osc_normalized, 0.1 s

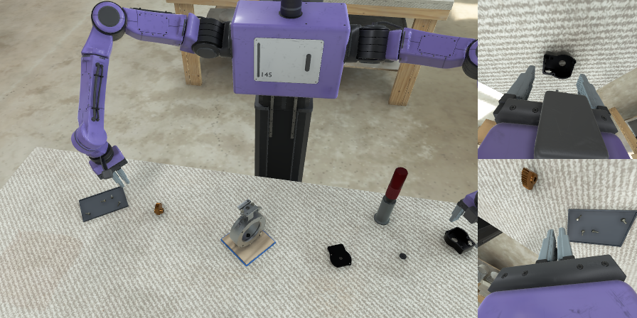R 387 -498 92, -9 19 -98, 64 -74 -21, 9. L 450 547 69, -1 0 -100, -87 -50 1, 85. Camera 1136 -5 1008, -69 -10 -72, -12 99 -3

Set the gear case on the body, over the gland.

[-0.003, -0.071, -0.047, -0.063, -0.007, -0.052, 0.80, 0.000, 0.000, 0.000, 0.000, 0.000, 0.000, -0.81]
